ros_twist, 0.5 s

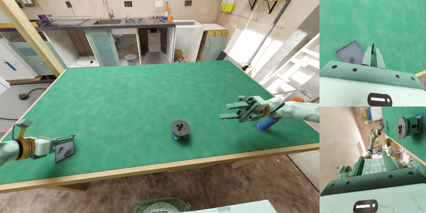R 417 -301 200, -1 100 1, 0 1 -100, 52. L 441 388 64, 56 -33 -76, -33 -93 16, 11. Base. Camera 180 -9 528, 67 -7 -74, -11 -99 0

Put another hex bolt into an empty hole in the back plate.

right_twist: {linear: {x: 0.000, y: 0.000, z: 0.000}, angular: {x: 0.00, y: 0.00, z: 0.00}}
right_gripper: {position: 0.052}
left_twist: {linear: {x: -0.003, y: -0.227, z: 0.055}, angular: {x: -0.40, y: 0.67, z: 0.29}}
left_gripper: {position: 0.000}
cmd_vel: {linear: {x: 0.000, y: 0.000}, angular: {z: 0.000}}
